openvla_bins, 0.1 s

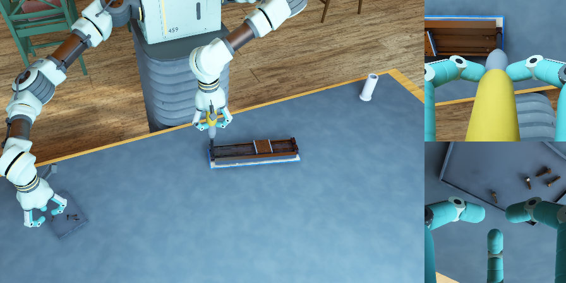R -491 217 1089, 1 68 73, 65 55 -52, 26, tips 0 -21 133, 18 10 133, -18 10 133. L -1 -53 1150, 6 69 72, -81 46 -37, 25, tips 0 21 132, 17 -10 132, -18 -11 131. Base. Camera 986, 0 -68 -73

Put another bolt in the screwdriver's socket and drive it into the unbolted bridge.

128 128 128 128 128 128 46 128 128 128 128 128 128 128 128 128 128 129 130 128 128 128 17 128 128 128 128 128 128 128 128 128 128 128 128
